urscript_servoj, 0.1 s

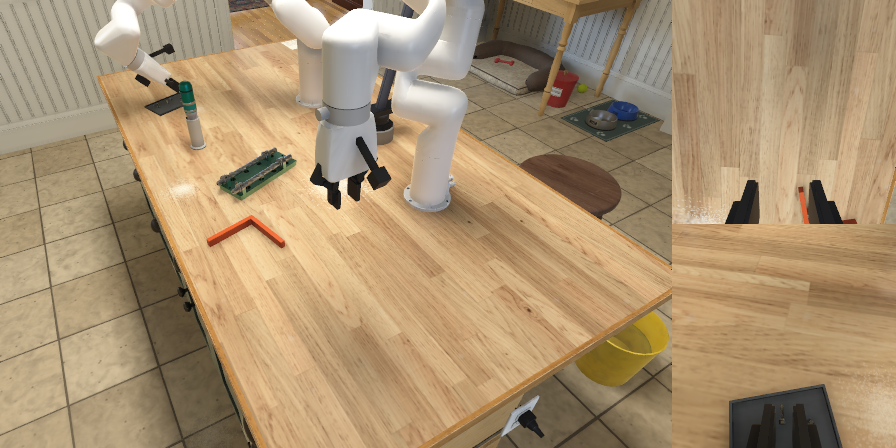R joints -16 46 -5 81 -17 91 155, 490 -565 64, -66 -12 -74, -18 98 0, 12. L joints -33 -15 7 125 2 69 67, 423 501 269, 0 0 -100, 100 7 0, 34. Camera 769 1074 771, -38 -65 -66, -87 50 0
servoj([-0.2748, 0.7958, -0.0808, 1.4182, -0.2894, 1.5820, 2.7040]) # right
rq_move(221) # right
servoj([-0.5696, -0.2602, 0.1175, 2.1902, 0.0330, 1.2073, 1.1739]) # left
rq_move(157) # left

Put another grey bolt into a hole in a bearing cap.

servoj([-0.2728, 0.7859, -0.0820, 1.4648, -0.3048, 1.5396, 2.6956]) # right
